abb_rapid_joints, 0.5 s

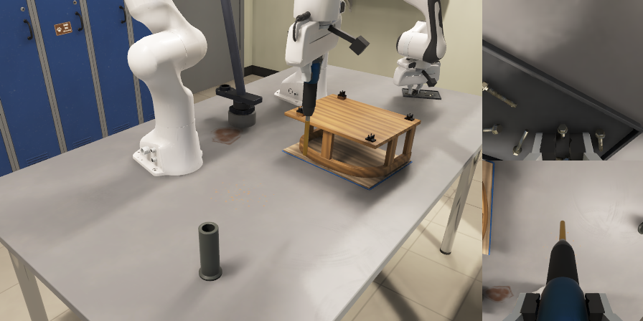R joints 11 -24 -6 140 -3 64 -4, 477 -332 356, 0 -1 -100, 18 -98 1, 34. L joints -18 29 -23 142 43 16 67, 357 694 15, 0 0 -100, -54 -84 0, 10. Camera 939 -1093 620, -58 67 -47, 76 65 0
T_ROB_R: MoveAbsJ [11.1,-24.0,-6.4,139.8,-3.1,64.0,-3.8], vmax, fine, tool0;
T_ROB_R: g_MoveTo 34.3;
T_ROB_L: MoveAbsJ [-17.9,28.5,-22.7,141.7,43.1,15.7,67.4], vmax, fine, tool0;
T_ROB_L: g_MoveTo 10.1;

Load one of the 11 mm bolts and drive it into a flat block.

T_ROB_R: MoveAbsJ [16.3,-19.0,2.1,134.0,0.8,64.9,7.3], vmax, fine, tool0;
T_ROB_R: g_MoveTo 0.3;
